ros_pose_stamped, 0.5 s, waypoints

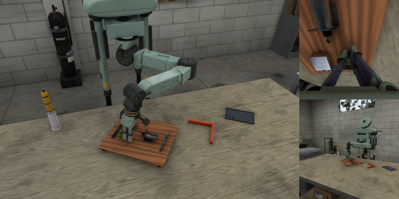R 662 -105 51, -7 -15 -99, 77 -63 4, 6. Base. Camera 1392 -207 779, -78 22 -58, 28 96 -1
pose: {position: {x: 0.6621, y: -0.1049, z: 0.0507}, orientation: {x: 0.902, y: 0.424, z: -0.065, w: 0.051}}
gripper: {position: 0.0058}
base: {forward: 0.0000, left: 0.0000, turn_left: 0.000}

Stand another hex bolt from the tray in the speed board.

pose: {position: {x: 0.6621, y: -0.1050, z: 0.0463}, orientation: {x: 0.902, y: 0.424, z: -0.061, w: 0.050}}
gripper: {position: 0.0000}
base: {forward: -0.0001, left: -0.0001, turn_left: 0.000}
